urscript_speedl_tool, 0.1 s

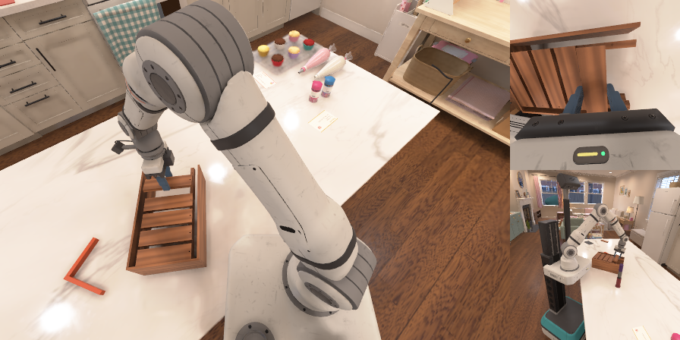R -278 613 345, 2 98 -18, -12 18 98, 43. Base. Head 0 58. Camera 759, 0 85 53, 100 0 0

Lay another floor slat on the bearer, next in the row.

speedl(in_tool([0.009, 0.012, 0.019, 0.00, 0.00, 0.00]), a=5)
rq_move(179)
set_base([0.000, 0.000, 0.00])
set_head([0.00, 0.00])
